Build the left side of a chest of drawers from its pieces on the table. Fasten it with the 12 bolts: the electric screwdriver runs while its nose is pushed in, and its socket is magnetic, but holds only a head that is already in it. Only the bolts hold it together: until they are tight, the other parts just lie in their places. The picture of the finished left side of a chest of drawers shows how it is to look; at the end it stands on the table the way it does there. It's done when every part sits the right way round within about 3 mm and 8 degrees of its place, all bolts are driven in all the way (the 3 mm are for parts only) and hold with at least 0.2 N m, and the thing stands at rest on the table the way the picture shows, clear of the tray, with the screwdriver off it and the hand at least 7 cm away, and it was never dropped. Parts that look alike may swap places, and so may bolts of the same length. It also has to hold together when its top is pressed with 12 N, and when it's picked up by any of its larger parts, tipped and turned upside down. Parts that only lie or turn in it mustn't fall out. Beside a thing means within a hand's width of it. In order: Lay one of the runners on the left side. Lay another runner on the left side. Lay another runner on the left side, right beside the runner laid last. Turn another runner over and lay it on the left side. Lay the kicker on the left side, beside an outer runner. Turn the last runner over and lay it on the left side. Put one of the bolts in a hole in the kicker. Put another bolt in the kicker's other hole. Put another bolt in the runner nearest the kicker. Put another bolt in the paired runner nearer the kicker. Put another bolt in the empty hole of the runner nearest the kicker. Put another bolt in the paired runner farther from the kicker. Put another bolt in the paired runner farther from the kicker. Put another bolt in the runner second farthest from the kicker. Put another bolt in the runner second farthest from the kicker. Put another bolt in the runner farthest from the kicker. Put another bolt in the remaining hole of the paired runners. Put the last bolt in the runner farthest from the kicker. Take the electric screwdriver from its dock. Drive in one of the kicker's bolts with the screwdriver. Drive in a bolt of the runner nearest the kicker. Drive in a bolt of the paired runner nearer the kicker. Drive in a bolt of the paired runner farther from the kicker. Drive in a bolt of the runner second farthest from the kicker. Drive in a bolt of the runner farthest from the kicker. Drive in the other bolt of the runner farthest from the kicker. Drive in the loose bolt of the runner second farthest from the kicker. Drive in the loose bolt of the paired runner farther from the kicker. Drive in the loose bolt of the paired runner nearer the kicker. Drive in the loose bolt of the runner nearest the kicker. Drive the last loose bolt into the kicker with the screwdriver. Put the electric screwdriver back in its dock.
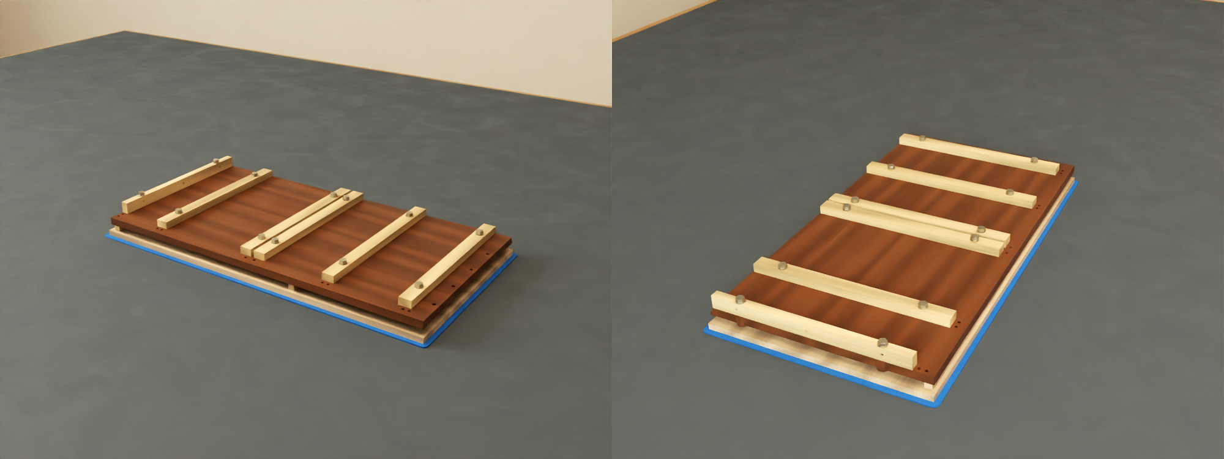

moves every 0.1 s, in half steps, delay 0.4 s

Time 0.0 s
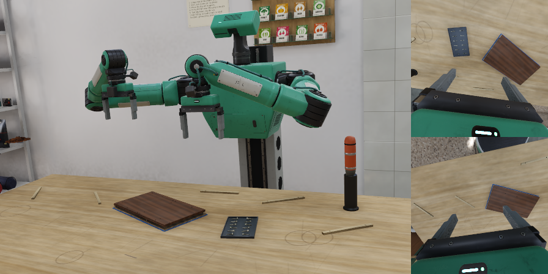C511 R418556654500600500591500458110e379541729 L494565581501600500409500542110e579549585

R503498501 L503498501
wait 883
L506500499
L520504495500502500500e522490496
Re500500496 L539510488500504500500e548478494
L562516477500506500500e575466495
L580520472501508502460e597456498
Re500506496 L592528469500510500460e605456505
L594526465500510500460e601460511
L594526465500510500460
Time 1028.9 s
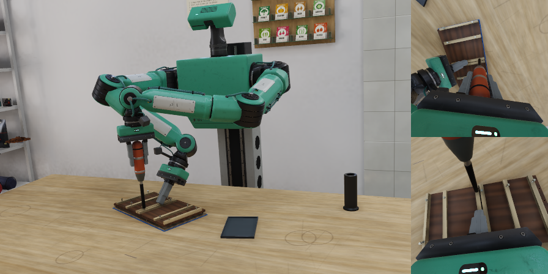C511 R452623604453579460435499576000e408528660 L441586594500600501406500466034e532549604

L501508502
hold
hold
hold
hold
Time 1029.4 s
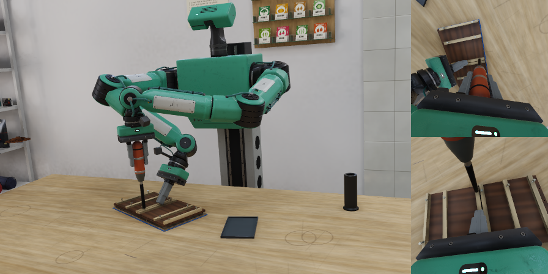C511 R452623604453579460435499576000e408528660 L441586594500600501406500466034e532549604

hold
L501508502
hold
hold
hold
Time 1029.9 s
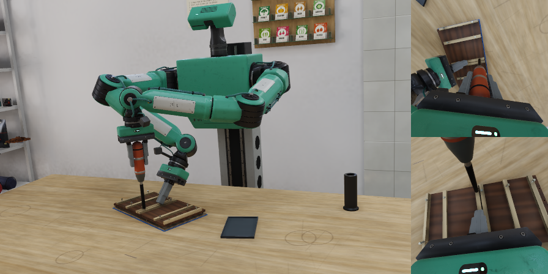C511 R452623604453579460435499576000e408528660 L441586594500600501406500466034e532549604

hold
hold
hold
hold
hold
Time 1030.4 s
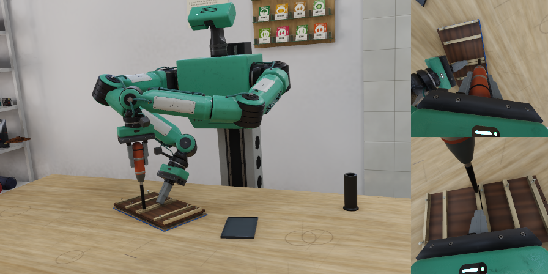C511 R452623604453579460435499576000e408528660 L441587594500600501406500466034e532549604

Le454634560
hold
hold
hold
hold
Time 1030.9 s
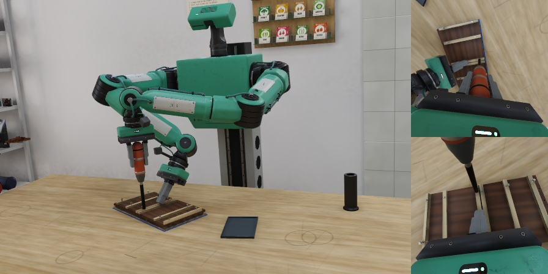C511 R452623604453579460435499576000e408528660 L441587594500600501406500466034e532549604

hold
L501508502
hold
hold
hold
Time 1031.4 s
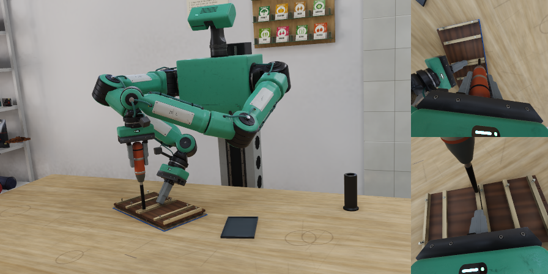C511 R452623604453579460435499576000e408528660 L441587594500600501406500466034e526566611

hold
L500508500
hold
hold
L501506502
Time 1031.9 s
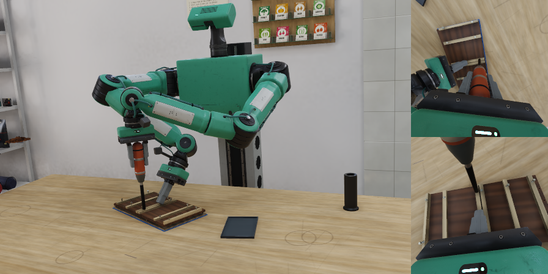C511 R452623604453579460435499576000e408528660 L441587594500600501406500466034e526566611

hold
L501508502
hold
hold
hold
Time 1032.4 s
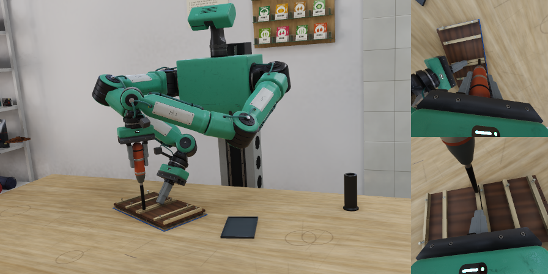C511 R452623604453579460435499576000e408528660 L441587594500600501406500466034e526566611

hold
hold
L501508502
hold
hold
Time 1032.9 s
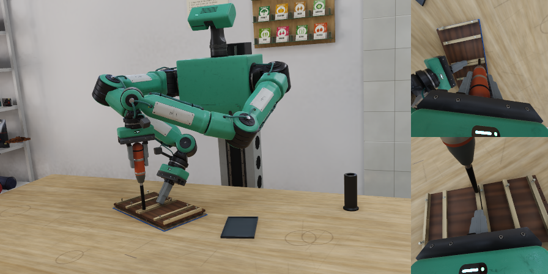C511 R452623604453579460435499576000e408528660 L441587594500600501406500466034e526566611

hold
hold
hold
L501508502
hold
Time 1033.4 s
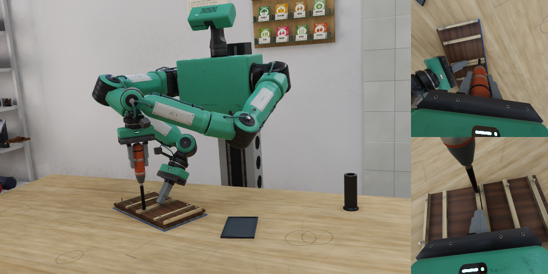C511 R452623604453579460435499576000e408528660 L441588594500600501406500466034e526566611

hold
hold
hold
hold
L501508502
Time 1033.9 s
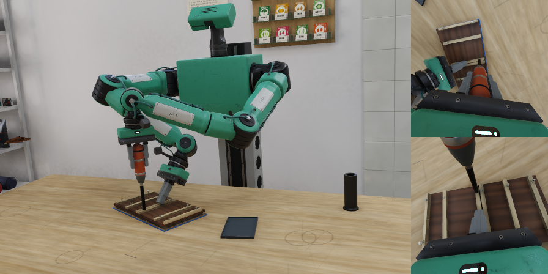C511 R452623604453579460435499576000e408528660 L441588594500600501406500466034e526566611

hold
hold
hold
hold
hold
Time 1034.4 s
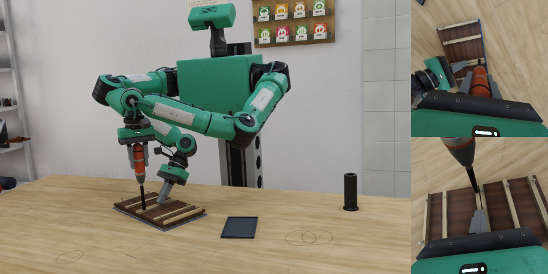C511 R452623604453579460435499576000e408528660 L441588594500600501406500466034e526566611

hold
hold
hold
hold
hold
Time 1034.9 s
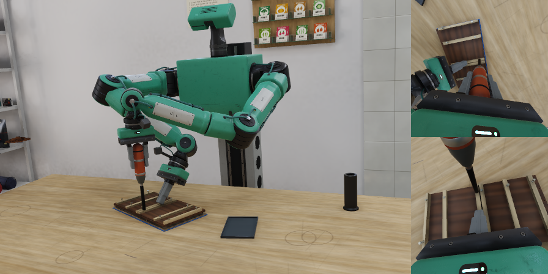C511 R452623604453579460435499576000e408528660 L441588594500600501406500466034e526566611

hold
hold
Le482534527
hold
hold
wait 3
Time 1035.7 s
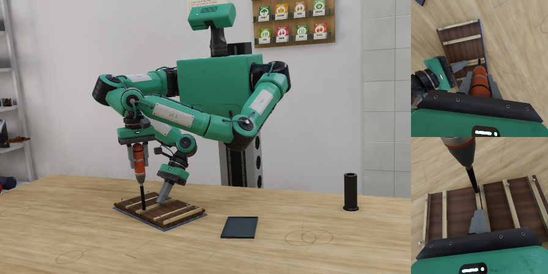C511 R452623604453579460435499576000e408528660 L441588594500600501406500466034e524569614

hold
hold
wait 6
R500498500 L500502500
R500486500 L500488500e503486492
R496478506 L501472502e506470484
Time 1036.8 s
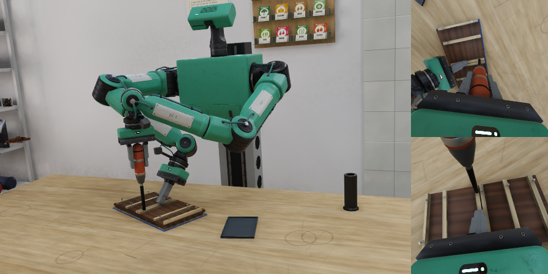C511 R452623604453579460435499576000e409528660 L441588594500600501406500466034e524570615

R490484520 L500450504e504454480
R486496527 L495438509e498446481
R490508516 L494454510
R495512504 L494476505500498500500
R497510499 L496488502
R500506500
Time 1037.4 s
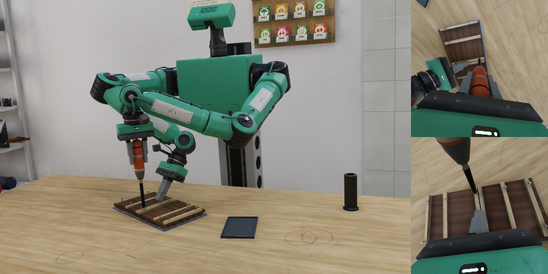C511 R452621605453579461435499576000e407526661 L441584594500600501406500466034e524564612

R501504502
R501502502
hold
hold
hold
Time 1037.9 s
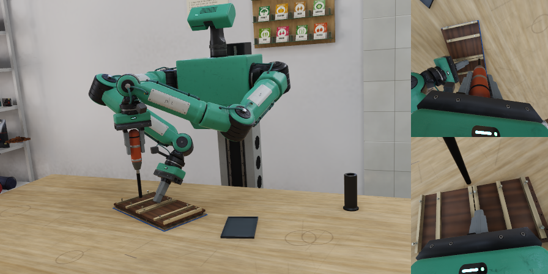C511 R449623608453579460435499576000e405528662 L439576595500600501406500465034e523559611

hold
hold
hold
hold
hold
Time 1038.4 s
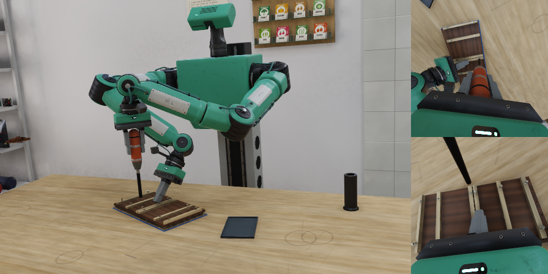C511 R449623608453579460435499576000e405528662 L439576595500600501406500465034e523559611

hold
hold
hold
hold
hold
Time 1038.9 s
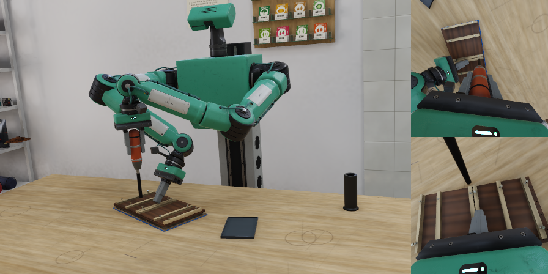C511 R449623608453579460435499576000e405528662 L439576595500600501406500465034e523559611

hold
hold
hold
hold
hold
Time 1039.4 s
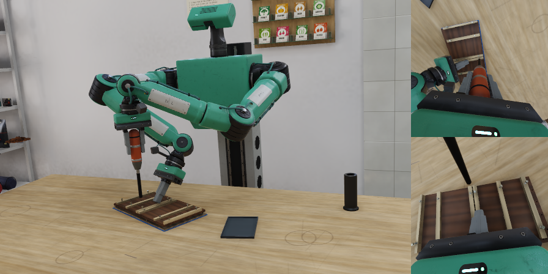C511 R449623608453579460435499576000e405528662 L439576595500600501406500465034e523559611

hold
hold
hold
hold
hold
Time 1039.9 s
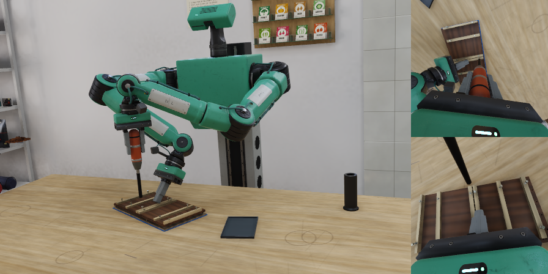C511 R449623608453579460435499576000e405528662 L439576595500600501406500466034e523559611

hold
hold
hold
hold
hold
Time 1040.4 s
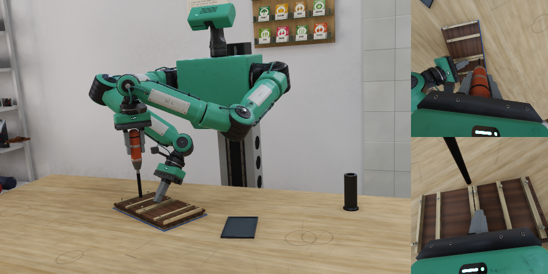C511 R449623608453579460435499576000e405528662 L439576595500600501406500465034e523559611

hold
hold
hold
hold
hold
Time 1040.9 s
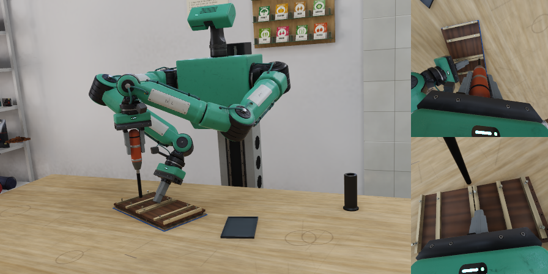C511 R449623608453579460435499576000e405528662 L439576595500600501406500465034e523559611

hold
hold
hold
hold
hold
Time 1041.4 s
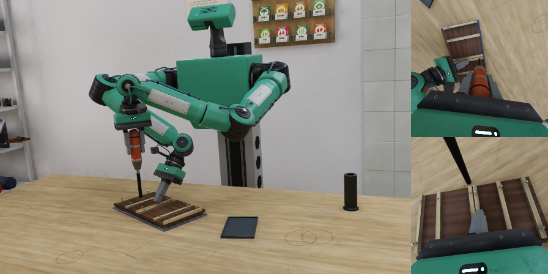C511 R449623608453579460435499576000e405528662 L439576595500600501406500465034e523559611

hold
hold
hold
hold
hold
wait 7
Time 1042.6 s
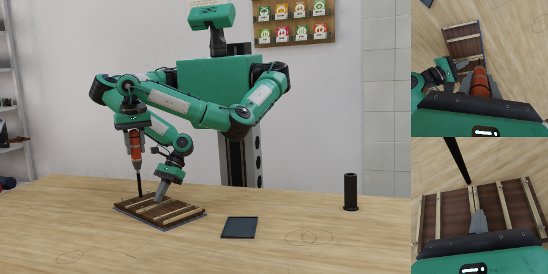C511 R449623608453579460435499576000e405528662 L439576595500600501406500465034e523559611

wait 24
Le503494496
L501508506e508492494
L502522508e514496493
L503528510e516496492
L502530508e515494490
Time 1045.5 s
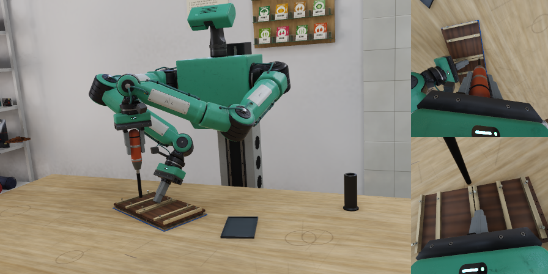C511 R449623608453579460435499576000e405528662 L439576595500600501406500465034e523559611

L501522506e512492492
L502510504e508490494
L501502502
L500502500e503488496
Le504484494
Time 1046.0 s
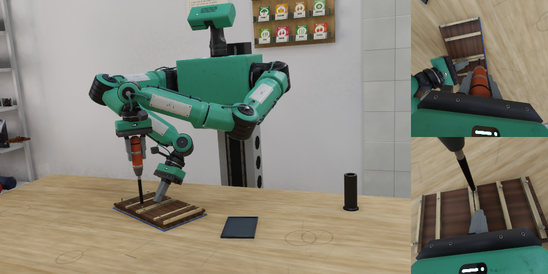C511 R449623608453579460435499576000e405528662 L439582597500600501406500466034e527558608

L500502500e505486496
L500502500
hold
hold
hold
